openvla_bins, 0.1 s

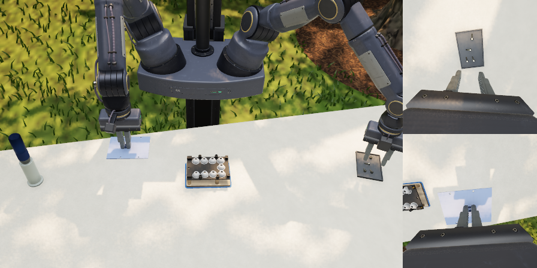R -227 30 1107, 0 72 69, -100 1 -1, 7. L 530 75 1128, 0 72 69, 90 30 -32, 40. Base. Camera 920, 0 -72 -69

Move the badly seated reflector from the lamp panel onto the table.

128 128 128 128 128 128 0 128 128 128 128 128 128 93 128 128 128
